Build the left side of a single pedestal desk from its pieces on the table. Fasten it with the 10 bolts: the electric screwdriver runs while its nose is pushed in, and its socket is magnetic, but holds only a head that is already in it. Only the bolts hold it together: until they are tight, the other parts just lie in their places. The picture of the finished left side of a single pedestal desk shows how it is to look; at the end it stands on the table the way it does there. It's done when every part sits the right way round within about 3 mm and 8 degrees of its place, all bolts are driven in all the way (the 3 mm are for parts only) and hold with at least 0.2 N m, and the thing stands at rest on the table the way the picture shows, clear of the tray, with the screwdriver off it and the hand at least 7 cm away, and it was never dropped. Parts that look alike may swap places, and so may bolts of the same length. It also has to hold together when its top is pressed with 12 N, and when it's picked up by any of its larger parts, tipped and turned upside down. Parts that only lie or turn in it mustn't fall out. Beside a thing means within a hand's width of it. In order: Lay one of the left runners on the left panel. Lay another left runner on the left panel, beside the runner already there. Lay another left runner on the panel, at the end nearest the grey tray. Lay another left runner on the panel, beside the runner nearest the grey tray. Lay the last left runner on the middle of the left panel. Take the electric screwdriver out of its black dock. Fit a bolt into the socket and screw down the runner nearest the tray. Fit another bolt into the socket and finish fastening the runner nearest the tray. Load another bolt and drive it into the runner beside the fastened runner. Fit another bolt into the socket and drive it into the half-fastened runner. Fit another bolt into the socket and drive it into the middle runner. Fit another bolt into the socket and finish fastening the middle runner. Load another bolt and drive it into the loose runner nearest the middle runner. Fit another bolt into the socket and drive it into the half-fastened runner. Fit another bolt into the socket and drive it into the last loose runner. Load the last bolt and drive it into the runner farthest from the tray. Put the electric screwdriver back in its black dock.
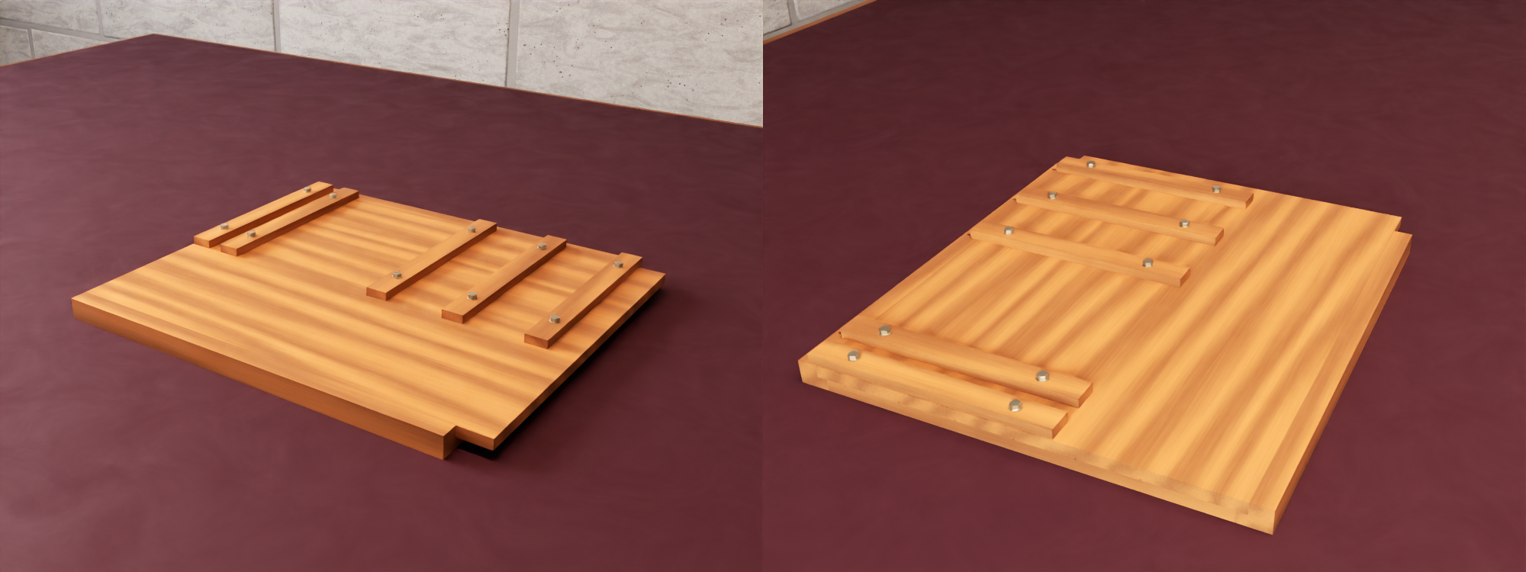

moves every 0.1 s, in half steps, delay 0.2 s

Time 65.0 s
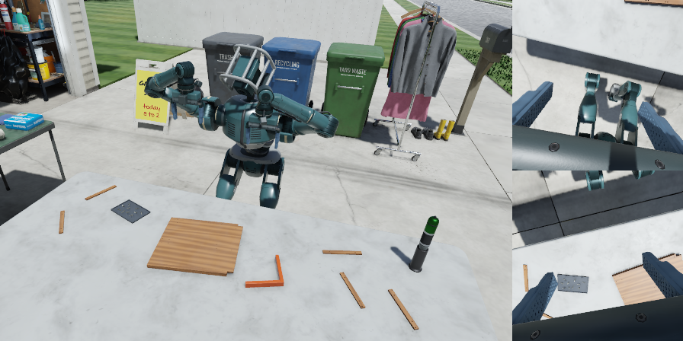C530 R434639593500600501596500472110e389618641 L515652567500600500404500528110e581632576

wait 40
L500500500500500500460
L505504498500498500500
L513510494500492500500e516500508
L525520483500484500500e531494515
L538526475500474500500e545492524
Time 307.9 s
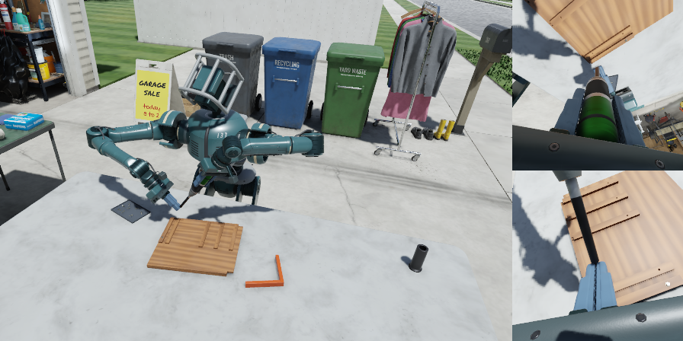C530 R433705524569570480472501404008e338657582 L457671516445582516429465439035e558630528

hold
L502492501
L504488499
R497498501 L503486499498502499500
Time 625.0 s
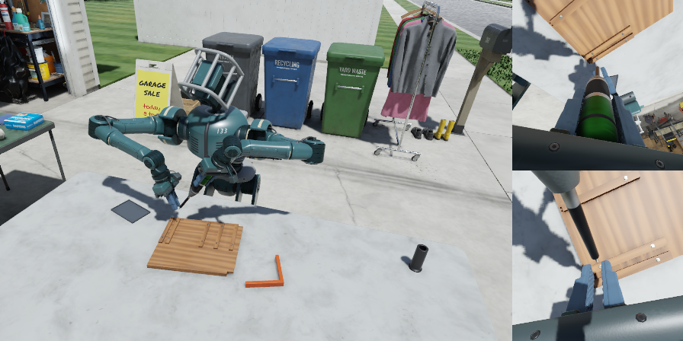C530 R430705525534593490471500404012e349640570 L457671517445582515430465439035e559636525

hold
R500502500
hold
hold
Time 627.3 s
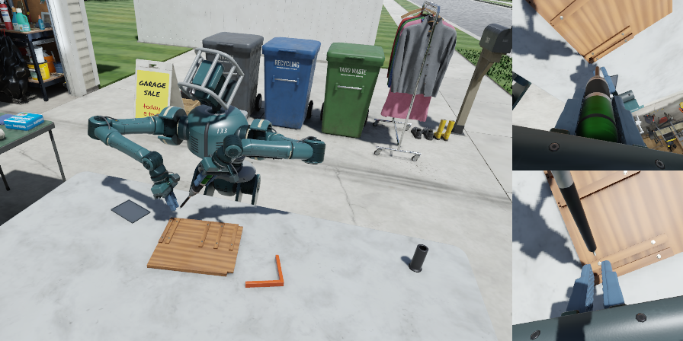C530 R429706525534593490472500404012e348640570 L458669516446583515429464440035e560635525

R502488501498500495500 L554488504482524479500
R513496500498500489500 L568492506476534473500e508478513
R524510498496500482488 L574498506475540468500
R542528495493500472500 L580502506474544464500
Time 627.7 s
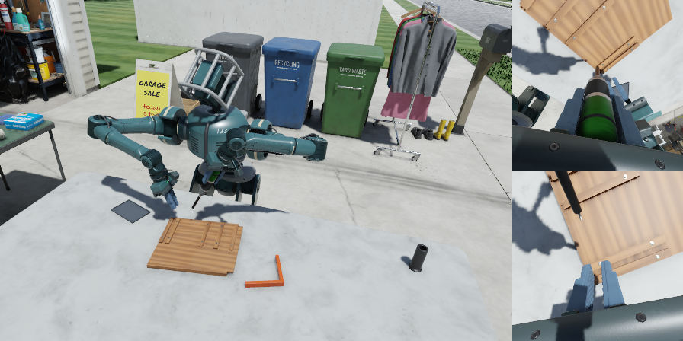C530 R430704525538592489472500404012e347641571 L469667517461591512415469457035e562633527

R556544492489500464500 L583506505476546460500
R560550493490500463500 L573510504481542464500
R554552495490500467500 L557512500486534472500
R541548497491500476500 L538512500492522480500
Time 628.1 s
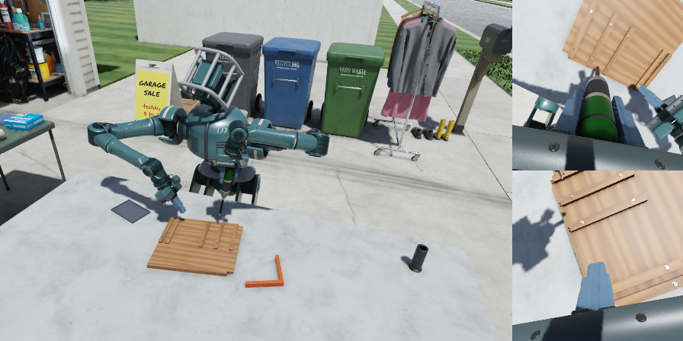C530 R440712524558580483472501404000e346652571 L486668518489599503401490491035e563630529

R526542498495500484500e506536494 L521510501496512488500e501496504
R513532498 L508508501
R504526499499500497500 L502504501501502498500
R501518498
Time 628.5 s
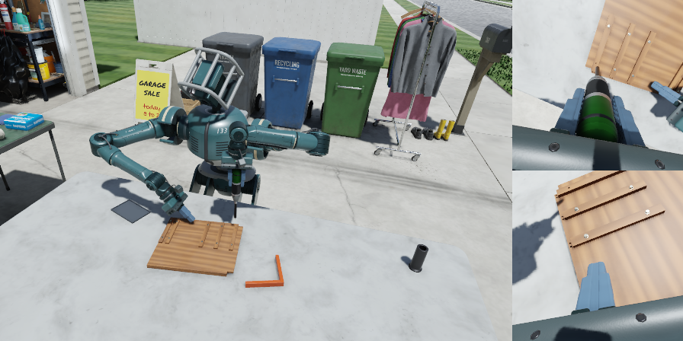C530 R447721524568571481472501404000e347660569 L491671518499600500400499502035e564630530

R500512500
R500508500
R500510500
hold
hold
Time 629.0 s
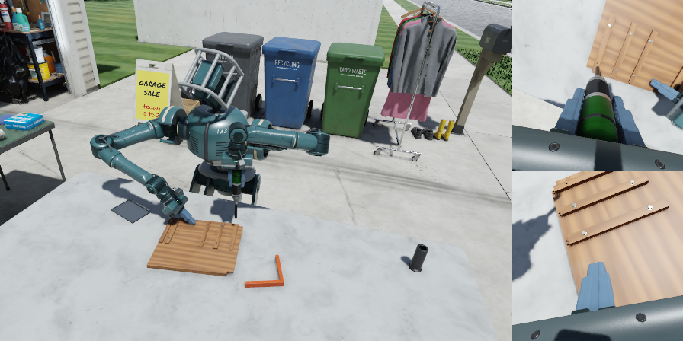C530 R447723523569570480472500404000e347662569 L491671518500600500400500502035e564630530

hold
L500498500
hold
hold
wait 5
